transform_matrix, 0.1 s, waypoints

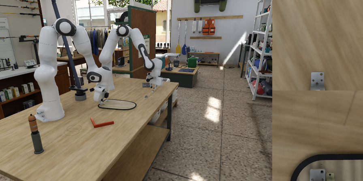R 272 -67 52, -25 -2 -97, -13 99 2, 21. L 543 436 48, -11 -23 -97, -92 40 1, 33. Camera 1134 -1221 605, -40 86 -32, 91 42 -2
right matrix: -0.958 -0.131 -0.255 0.272 -0.131 0.991 -0.018 -0.067 0.255 0.016 -0.967 0.052; gripper: 0.021
left matrix: -0.384 -0.916 -0.112 0.543 -0.887 0.400 -0.233 0.436 0.258 0.010 -0.966 0.048; gripper: 0.033

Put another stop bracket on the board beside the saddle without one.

right matrix: -0.958 -0.131 -0.255 0.273 -0.131 0.991 -0.018 -0.067 0.255 0.016 -0.967 0.040; gripper: 0.018
left matrix: -0.384 -0.917 -0.111 0.543 -0.887 0.400 -0.233 0.436 0.258 0.009 -0.966 0.049
